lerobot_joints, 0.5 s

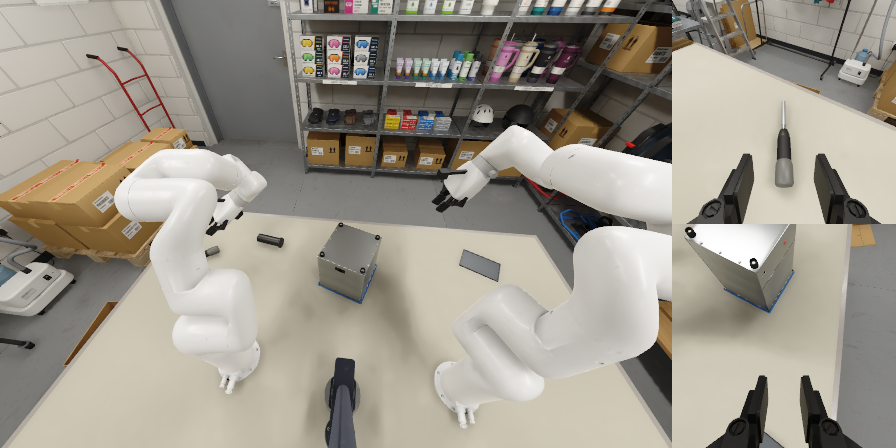R joints -60 9 55 102 22 81 -109, 537 -288 1058, -9 50 -86, 99 17 0, 30. L joints -7 23 -1 110 -49 85 139, 461 567 920, -48 70 -53, 82 57 0, 56. Camera -81 9 1568, 68 8 -73, 11 -99 0
{"right_j1.pos": -59.6, "right_j2.pos": 8.9, "right_j3.pos": 54.8, "right_j4.pos": 102.4, "right_j5.pos": 22.2, "right_j6.pos": 81.2, "right_j7.pos": -109.4, "right_grip.pos": 34, "left_j1.pos": -6.6, "left_j2.pos": 22.9, "left_j3.pos": -1.2, "left_j4.pos": 110.3, "left_j5.pos": -49.1, "left_j6.pos": 84.8, "left_j7.pos": 139.1, "left_grip.pos": 63}

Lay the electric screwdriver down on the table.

{"done": true}
